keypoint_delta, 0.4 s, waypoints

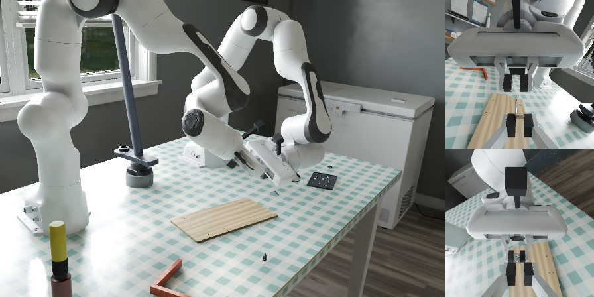R 103 432 1233, 58 53 62, 53 33 -78, 10. L 118 468 1265, -83 0 -56, -52 -34 78, 10. Camera 635, 2 31 95, 100 -5 0

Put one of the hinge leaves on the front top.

R506513519512493495514495486 L501500500502501497497498504
